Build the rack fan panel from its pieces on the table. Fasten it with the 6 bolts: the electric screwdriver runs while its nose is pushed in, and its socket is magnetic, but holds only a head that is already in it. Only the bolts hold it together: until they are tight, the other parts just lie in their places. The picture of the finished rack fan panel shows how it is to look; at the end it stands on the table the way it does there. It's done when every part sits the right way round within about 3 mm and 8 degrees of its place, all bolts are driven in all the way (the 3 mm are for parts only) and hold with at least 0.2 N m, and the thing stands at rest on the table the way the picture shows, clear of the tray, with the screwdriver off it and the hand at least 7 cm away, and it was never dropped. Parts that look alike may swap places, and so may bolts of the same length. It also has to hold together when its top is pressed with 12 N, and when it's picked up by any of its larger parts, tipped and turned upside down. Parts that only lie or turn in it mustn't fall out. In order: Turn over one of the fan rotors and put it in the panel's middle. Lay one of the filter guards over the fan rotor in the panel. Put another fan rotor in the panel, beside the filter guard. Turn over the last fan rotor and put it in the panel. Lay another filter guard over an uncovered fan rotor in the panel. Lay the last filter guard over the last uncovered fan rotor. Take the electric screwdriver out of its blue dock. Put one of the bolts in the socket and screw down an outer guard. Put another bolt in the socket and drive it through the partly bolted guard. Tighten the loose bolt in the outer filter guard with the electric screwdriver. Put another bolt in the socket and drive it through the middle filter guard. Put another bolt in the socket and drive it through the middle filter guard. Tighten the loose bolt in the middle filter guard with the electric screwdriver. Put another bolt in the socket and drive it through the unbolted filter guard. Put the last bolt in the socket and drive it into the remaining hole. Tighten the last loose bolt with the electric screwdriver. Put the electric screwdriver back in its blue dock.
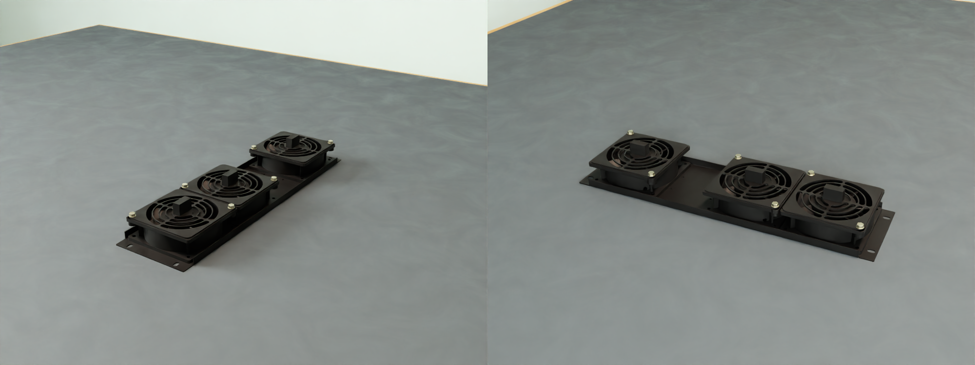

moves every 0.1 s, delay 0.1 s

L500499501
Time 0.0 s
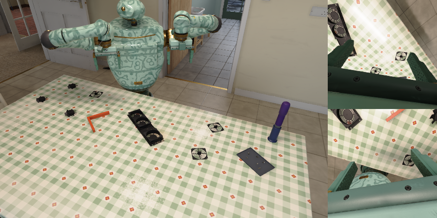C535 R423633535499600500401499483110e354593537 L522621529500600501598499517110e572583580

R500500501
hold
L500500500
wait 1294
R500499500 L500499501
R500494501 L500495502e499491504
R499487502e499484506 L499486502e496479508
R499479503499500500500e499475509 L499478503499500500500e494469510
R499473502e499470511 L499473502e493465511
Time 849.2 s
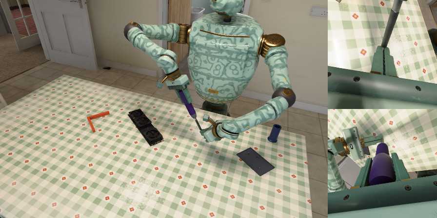C535 R528643467544587480450543575037e462581535 L549681456463564567573476564001e632627453

R501498500498497500500
R501498501494491502500
R500498501496494501500
hold
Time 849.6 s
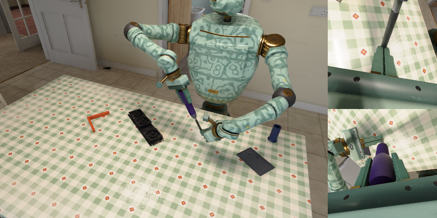C535 R528643467544587479443545568037e462582535 L549680456463564567573476564001e632627453

hold
hold
hold
hold
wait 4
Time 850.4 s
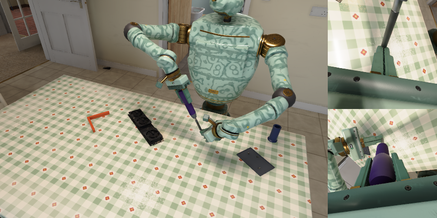C535 R528643467544587479443545569037e462582535 L549680456463564567573476564001e632627453

hold
hold
hold
hold
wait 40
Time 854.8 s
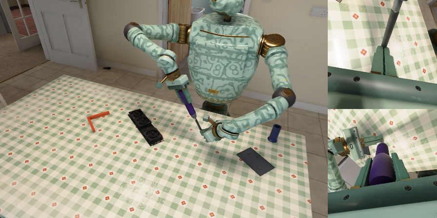C535 R528643467544587479443545568037e462582535 L549680456463564567573476564001e632627453

hold
hold
hold
hold
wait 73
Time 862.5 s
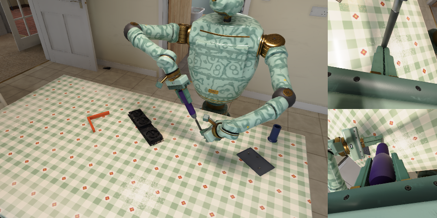C535 R528643467544587479443545568037e462582535 L549680456463564567573476564001e632627453

hold
hold
hold
hold
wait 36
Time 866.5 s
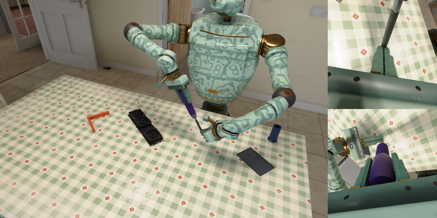C535 R528643467544587479443545568037e462582535 L549680456463564567573476564001e632627453

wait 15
L500500501500500500515
L500500501500500500514
hold
hold
hold
hold
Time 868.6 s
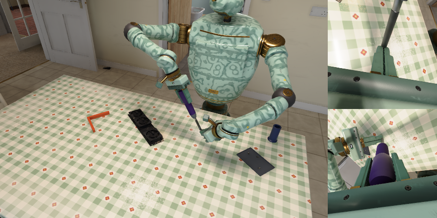C535 R528643467544587479443545568037e462582535 L548681456463564567573475564015e632627453

hold
hold
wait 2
L502498498
L505495493
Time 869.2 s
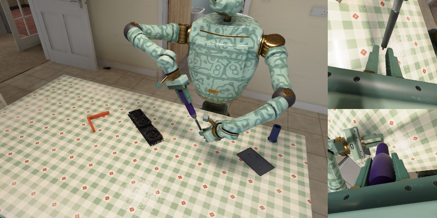C535 R528643467544587479443545568037e462582535 L549680456463564567573475564015e632627453

R499496502 L510491486498501501500
R496491503 L515487481496504502500
R488489510500499502500 L517489482492509503500
R476491520502498505500 L517497487487514505500
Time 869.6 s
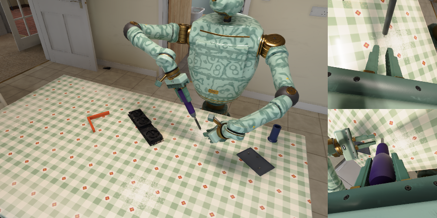C535 R524640469542588480441543568037e461580537 L555676448467569564580484558015e634623451

R465496528503497508500 L517503491483518507494
R460500533503496510500 L518505491481520507500
R458503535504496511500 L518505490481520507500
R457504535505496512500 L518504490482521507500
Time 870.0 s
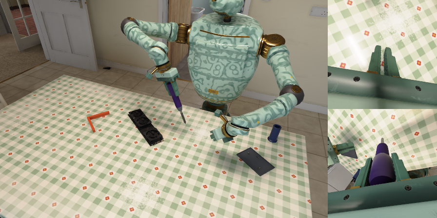C535 R509640482531594486433532567037e456578550 L562678445475581553593504537008e639622450

R457503534504495512500 L518505490483522507500
R457503535504495512500 L519505489484523507500
R457503536504496512500 L519505490485523506500
R456502536504496512500 L519505490485524505500
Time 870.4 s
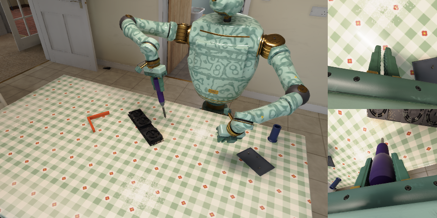C535 R488642498512599494424513563037e452579564 L571681440483591538598520496008e645622451

R459504534505496511500 L519504490486524504500
R465507529504497510500 L518503490487524503500
R475512521503498507500 L519504489488526503500
R487517511e499505507 L519504490489526503500
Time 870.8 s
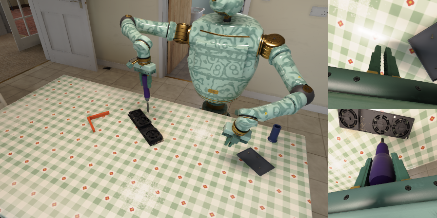C535 R474646509500600499420501561037e451583576 L579682435490596525587521455008e650623452

R496516504501499501500 L519504490489526502500e513502502
R500509501e500502498 L518504490490527502500
R501505500 L519505490491527501500
L519502490492527501500
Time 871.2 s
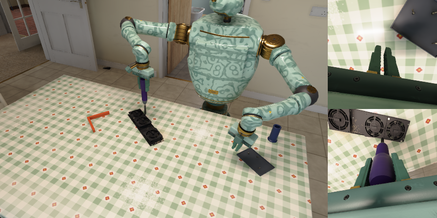C535 R474651509500600500420500560037e451584576 L587684431495599514561514422008e656623453

L519504491493528501500
R500498501 L518503490494528501500
L518504490494528500500
L518504490495528500500
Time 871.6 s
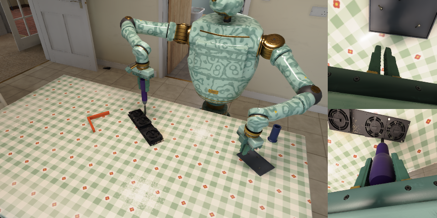C535 R474651509500600500420500560037e451584576 L595686427498600506523507403008e661625455

L519504490496528500500
R500498500500500501500 L519504490496528500500
L518503491497528500500
L518503492498528500500
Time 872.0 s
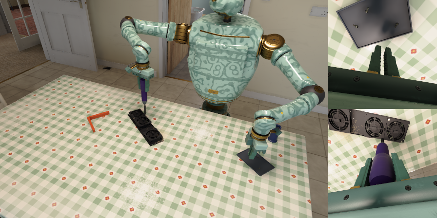C535 R474651509499600500420499560037e451584576 L603688423500600503485503401008e666625457

L516504493498524500500
L514505493498520500500
L510511495498515499500
L505518498499508500500
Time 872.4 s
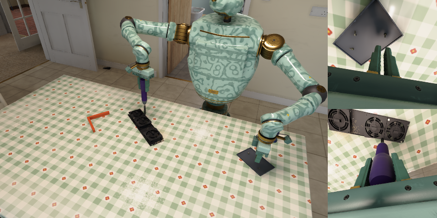C535 R474651509499600500420499560037e451584576 L609692420501600500454500411008e668626459

L502519500499503500500
L501514500
L500508500500500500500
hold
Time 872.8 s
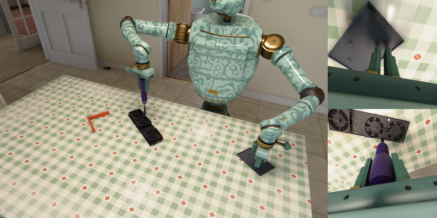C535 R474651509499600500420499560037e451584576 L609698420501600500453500412008e667629460

hold
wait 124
L500500501
R501499501 L501502501
R501500500 L502504501499499500500
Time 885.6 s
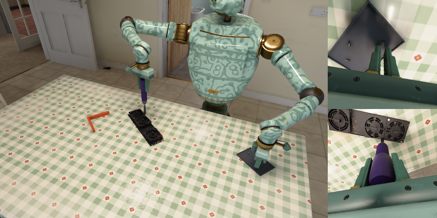C535 R474651509499600500420499560037e451584576 L609698420501600500453500412008e667630460

R500500500 L502505500
L501505500
R500500501 L500504501
R501500501 L500503501
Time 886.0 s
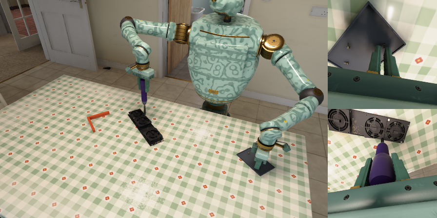C535 R474652509499600500420499560037e451584576 L610700420501600499454500411008e667631460

R501500501
hold
L501500500
R500499500
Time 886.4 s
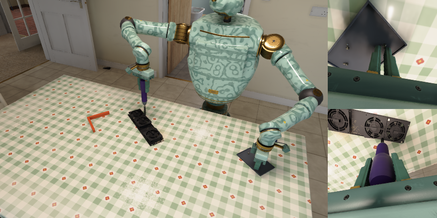C535 R474652509499600500420499560037e451585576 L610701420501600499454500411008e667631460

hold
hold
hold
hold
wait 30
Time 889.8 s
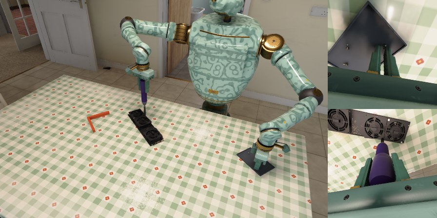C535 R474652509499600500420499560037e451585576 L610701420501600499454500411008e667631460

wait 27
R501499501
R502500501
hold
R502499500
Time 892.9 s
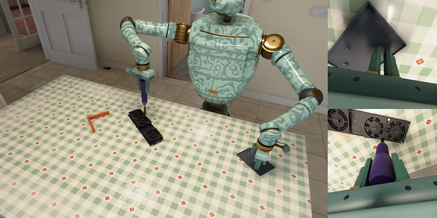C535 R474653509499600500420499560037e451585576 L610701420501600499454500411008e667631460

R500498501
R498498501
R499499499
R502499498
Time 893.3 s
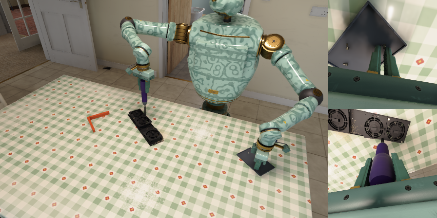C535 R474653509499600500420499560037e451585575 L610701420501600499454500411008e667631461

R502499500
R501499503
R499499501
R498499499
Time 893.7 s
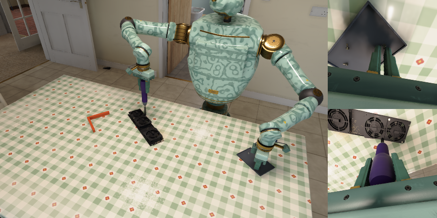C535 R474653509499600499420499560037e451585576 L610701420501600499454499411008e667631460

R499499499
R501499500
R501499501
hold
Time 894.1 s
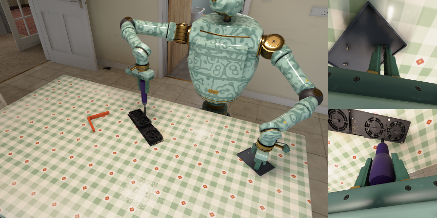C535 R474653509499600500420499560037e451585575 L610701420501600499454500411008e667631461

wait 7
L500500500
hold
hold
hold
L500500500500500500497
hold
hold
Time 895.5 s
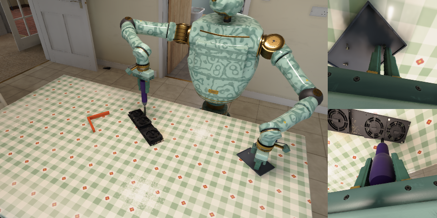C535 R474653509499600500420499560037e451585575 L610701420501600499454500411001e667631460

hold
hold
hold
L500500500500500500496
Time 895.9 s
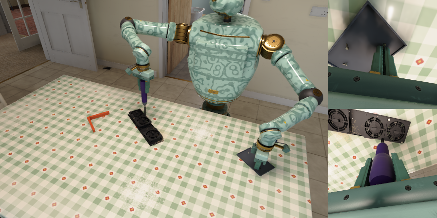C535 R474653509499600500420499560037e451585575 L610701420501600499454500411002e667631460

hold
hold
L500500500500500500509
hold
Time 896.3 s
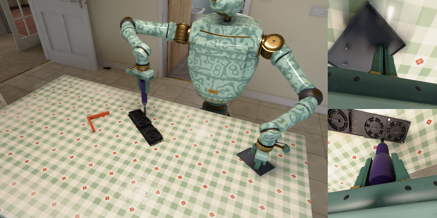C535 R474653509499600500420499560037e451585575 L610701420501600499454500411002e667631460

hold
L500500501500500500509
hold
hold
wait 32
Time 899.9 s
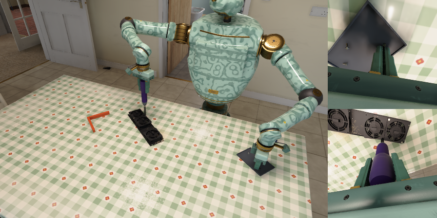C535 R474653509499600500420499560037e451585575 L610701420501600499454500411003e667631460

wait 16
R501501501
R501502500
R500504500
hold
hold
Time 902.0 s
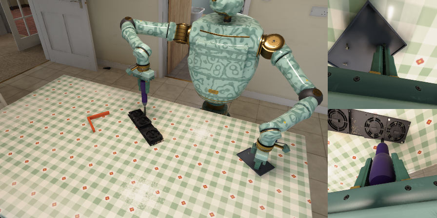C535 R474654509499600500420499560037e451585575 L610701420501600499454500411003e667631460

hold
hold
hold
hold
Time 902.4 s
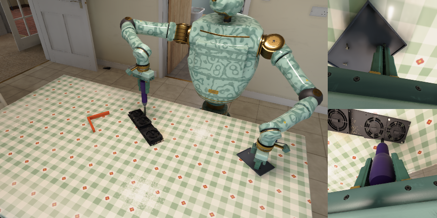C535 R474653509499600500420499560037e451585575 L610701420501600499454500411003e667631460

hold
hold
hold
hold
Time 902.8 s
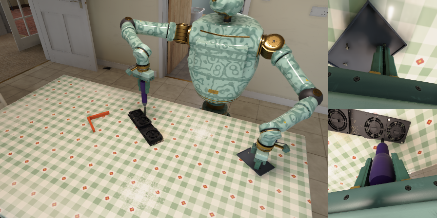C535 R474654509499600500420499560037e450585575 L610701420501600499454500411003e667631460

hold
hold
hold
hold
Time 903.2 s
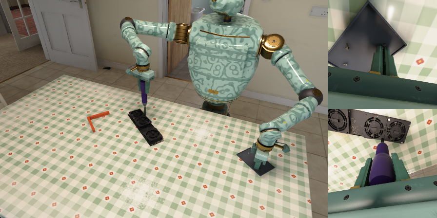C535 R474654509499600500420499560037e451585575 L610701420501600499454500411003e667631460

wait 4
R500501501
R500500501
R500499500
R500498500
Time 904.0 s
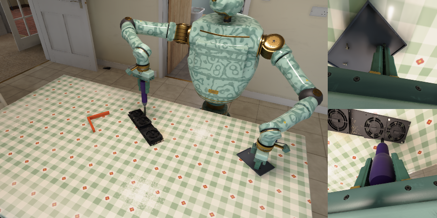C535 R474653509499600500420499560037e451585575 L610701420501600499454500411003e667631460

hold
hold
hold
hold
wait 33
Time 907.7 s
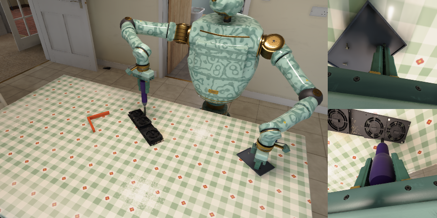C535 R474653509499600500420499560037e450585575 L610701420501600499454500411003e667631460

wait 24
L500500500500500500490
R498499502499500498500
R495499504497500496500
R491499508495500493500
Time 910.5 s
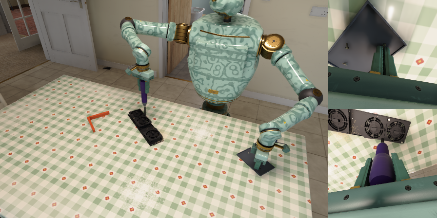C535 R473653510502600498420503560037e450586578 L610701420501600500454500411002e667631460

R486500511492500491500
R483501513491500489500 L501495500
R481503514491501488500 L500488500
R481504514491500488500 L499477501500497501500
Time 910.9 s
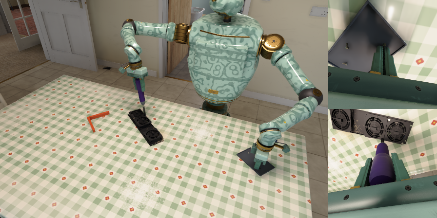C535 R466655515519597485423524558037e452594595 L609698420501600499454500411002e667630460

R482505515491500489500 L497470503500493501500
R483505514492501490500 L492477506501485500500
R484506512493501491500 L487491509502478500500
R488505509494500493500 L484498512503471501500
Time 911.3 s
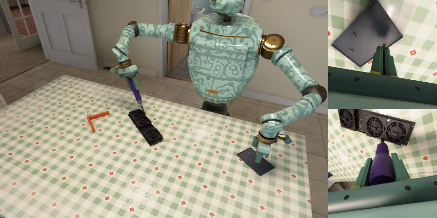C535 R458658521535589473429545554037e456598605 L606690422500600500474500403002e668626458

R492503506496500495500 L481499514503466502500
R496498504498500497500 L480499515503463501500
R498494503499500499500e501505503 L479500516504462501500
R499486502 L478500516506462502500
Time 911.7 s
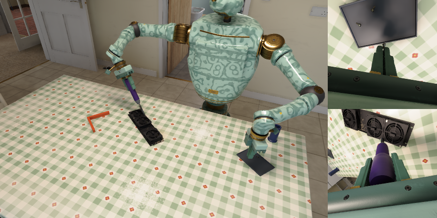C535 R456658522540587469431550552037e457600607 L598689427498600503521504402002e664627457

R501479500499499500500 L478499515507462502500
R512477491498495501500 L479499516508462502500
R525481481497491502500 L479500517509463502500
R534486473496488502500 L479499516510463502500
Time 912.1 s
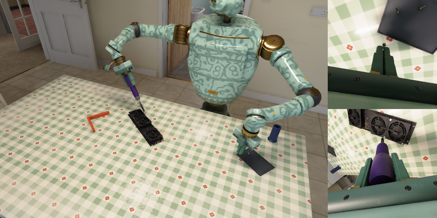C535 R460650519540587470427550546037e456599605 L587689435490599512575515435002e660628455

R539490470495487502500 L478499516512463502500
R541492470494487503500e491485472 L478499517513464501500
R541491471494487503500 L478498517515465501500
R541491471495486503500e492483465 L478498517516465501500
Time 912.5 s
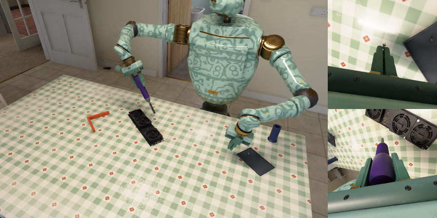C535 R475647507542586471418549529037e452593593 L578689441481596521595523481002e656628456

R540493471495486502500 L479499517518466501500e497508500
R540492469494486502500e496483459 L479497516520467500500
R540491470494487503500 L479497516521468499500e495507501
R540489471494487503500e503482455 L478496516522469498500
